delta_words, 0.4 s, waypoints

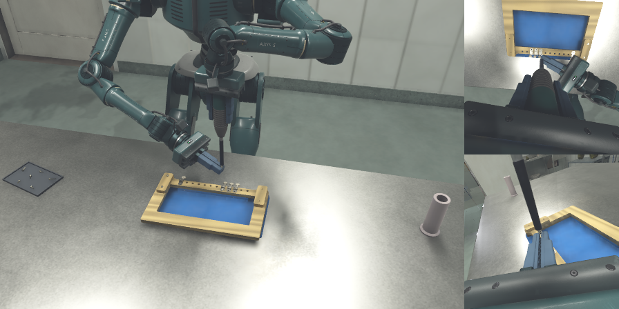R -39 752 925, 80 27 -53, -55 -1 -83, 2. L -30 578 918, 0 100 1, -93 0 36, 35. Base. Camera 832, 0 61 80, 100 0 0

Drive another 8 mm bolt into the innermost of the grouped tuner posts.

R right 0 close 2 L down 4 close 35 B500500500
